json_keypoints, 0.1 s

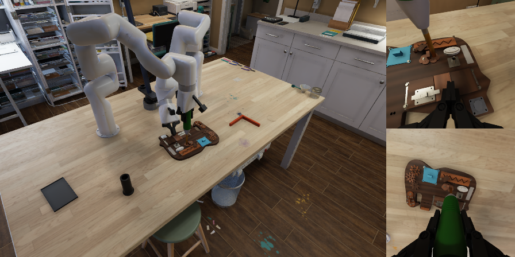R 449 -71 207, 0 1 -100, 14 -99 -1, 37. L 343 -79 46, 73 -26 -63, -33 -94 1, 0. Camera 1099 -630 826, -57 53 -63, 66 75 2
{"right": {"points": [448.8, -72.2, 326.8, 444.7, -43.3, 206.9, 452.7, -99.6, 206.6]}, "left": {"points": [256.0, -48.0, 121.8, 340.1, -88.6, 45.8, 346.7, -69.7, 45.7]}}

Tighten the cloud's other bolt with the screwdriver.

{"right": {"points": [448.7, -73.6, 321.8, 447.2, -62.4, 201.9, 450.1, -82.6, 201.8]}, "left": {"points": [256.1, -46.8, 114.1, 339.2, -87.2, 36.9, 345.9, -68.2, 36.8]}}
